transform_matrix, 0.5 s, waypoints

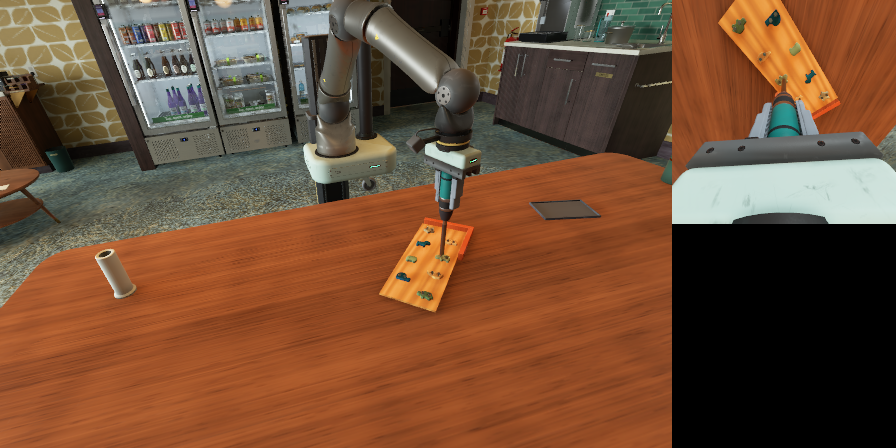R 639 115 168, 0 2 -100, -97 -24 0, 33. Base. Camera 1218 -241 522, -84 15 -53, 22 97 -8
matrix: 0.244 -0.970 -0.003 0.639 -0.969 -0.244 0.024 0.115 -0.024 -0.003 -1.000 0.168; gripper: 0.033
base: 0.000 0.000 0.000

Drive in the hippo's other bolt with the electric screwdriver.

matrix: 0.107 -0.994 -0.002 0.641 -0.994 -0.107 0.024 0.115 -0.024 -0.001 -1.000 0.173; gripper: 0.022
